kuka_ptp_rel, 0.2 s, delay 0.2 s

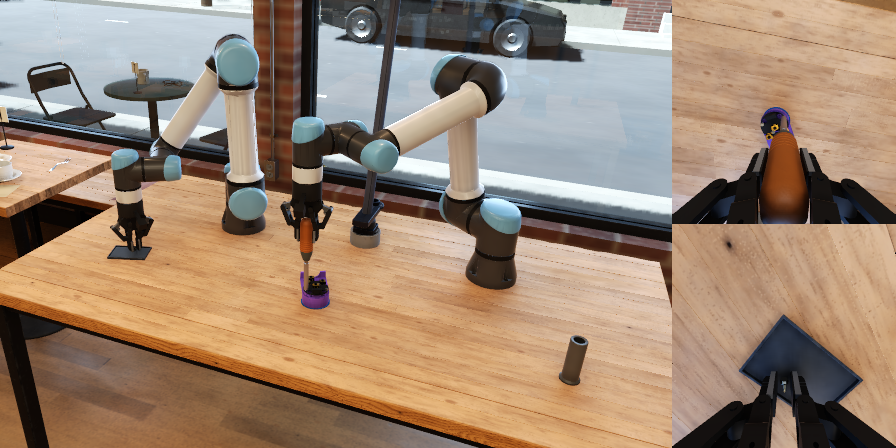R joints -56 3 141 144 90 65, 363 -638 790, -1 -1 -100, 85 -52 0, 14. L joints 38 13 94 107 90 48, 429 -35 981, -1 0 -100, 17 -98 -1, 35. Camera 1699 484 1664, -85 -30 -43, -35 94 4

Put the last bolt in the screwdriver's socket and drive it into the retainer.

R: GRIP(0.0)
L: GRIP(24.9)
